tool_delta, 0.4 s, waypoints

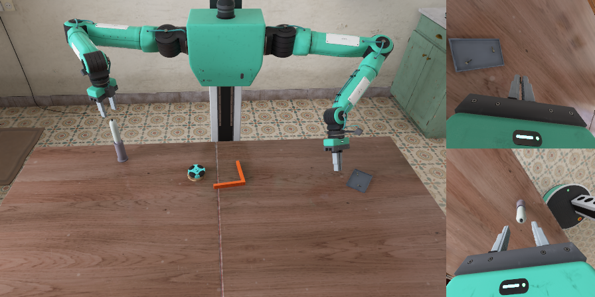R -461 723 1075, 0 100 1, 43 0 90, 48. L 460 909 932, 7 80 -60, -79 -32 -52, 6. Base. Camera 989, 0 65 76, 100 0 0

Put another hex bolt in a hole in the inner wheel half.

R500500500 L409621471501477472494 B500500500
